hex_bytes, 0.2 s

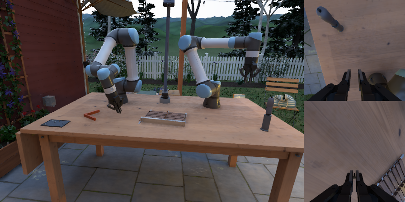R -225 391 1105, 24 94 26, 72 -35 60, 6. L 659 180 1158, 1 100 1, -97 0 24, 18. Camera 470, 0 28 96, 100 -1 0

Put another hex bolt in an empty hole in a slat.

6C69D88BC9147CC5D7FF97FF7FF800800800800CA6
